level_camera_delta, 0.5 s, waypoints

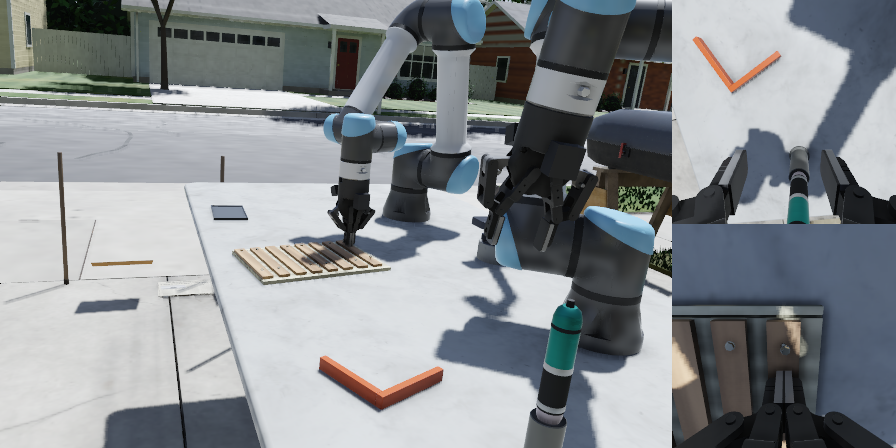R 64 404 1367, 0 100 1, 88 -1 47, 0. L 236 174 670, -11 99 10, 99 10 12, 56. Camera 443, 2 26 96, 100 -7 0

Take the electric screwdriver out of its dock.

R500502500500500500501 L525491386489497487500
